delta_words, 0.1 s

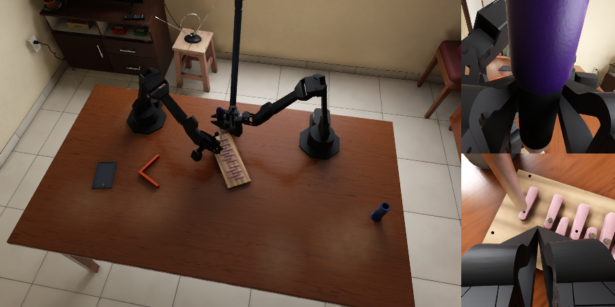R -74 1365 960, 42 82 40, 69 0 -72, 0. L -92 1205 993, -100 -1 1, 1 0 100, 29. Camera 1395, -1 83 55, 100 1 0

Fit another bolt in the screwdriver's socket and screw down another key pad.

R right 0 tipaway 0 L right 1 down 3 away 1 tipaway 0 close 10
